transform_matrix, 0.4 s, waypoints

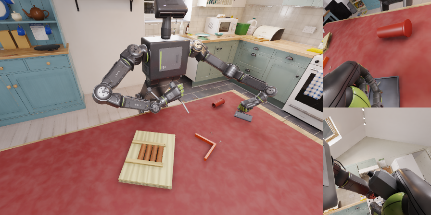R 214 13 222, -57 82 -9, 56 47 69, 0, tips 16 41 122, 17 68 124, 6 43 77, -10 38 74, -22 36 71. L 426 447 27, -1 0 -100, 51 86 0, 0, tips 18 -40 106, 19 -53 107, 7 -45 63, -10 -43 56, -22 -42 51. Base. Camera 946 -477 681, -72 37 -58, 43 90 3
right matrix: -0.604 0.556 -0.571 0.214 -0.342 0.467 0.816 0.013 0.720 0.687 -0.092 0.222; gripper: 0.000; thumb: 0.016 0.041 0.122; index: 0.017 0.068 0.124; middle: 0.006 0.043 0.077; ring: -0.010 0.038 0.074; little: -0.022 0.036 0.071
left matrix: -0.862 0.506 -0.006 0.426 0.506 0.862 0.004 0.447 0.007 0.000 -1.000 0.027; gripper: 0.000; thumb: 0.018 -0.040 0.106; index: 0.019 -0.053 0.107; middle: 0.007 -0.045 0.063; ring: -0.010 -0.043 0.056; little: -0.022 -0.042 0.051
base: 0.000 0.000 0.000

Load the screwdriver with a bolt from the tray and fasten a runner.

right matrix: -0.608 0.552 -0.571 0.214 -0.339 0.470 0.815 0.013 0.718 0.689 -0.098 0.223; thumb: 0.016 0.044 0.121; index: 0.016 0.068 0.124; middle: 0.006 0.042 0.073; ring: -0.010 0.041 0.065; little: -0.021 0.039 0.060
left matrix: -0.869 0.495 -0.011 0.426 0.495 0.869 0.004 0.441 0.012 -0.002 -1.000 0.037; thumb: 0.018 -0.047 0.102; index: 0.020 -0.046 0.103; little: -0.021 -0.042 0.051
